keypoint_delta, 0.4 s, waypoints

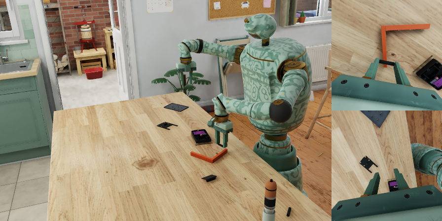R 91 555 1847, 0 100 1, 98 0 21, 40. L 227 741 1412, 1 100 0, -54 0 84, 42. Base. Camera 1566, -2 37 93, 100 6 0

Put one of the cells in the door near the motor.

R501500500499500499499501499 L466495566486499471511499527 B500500500
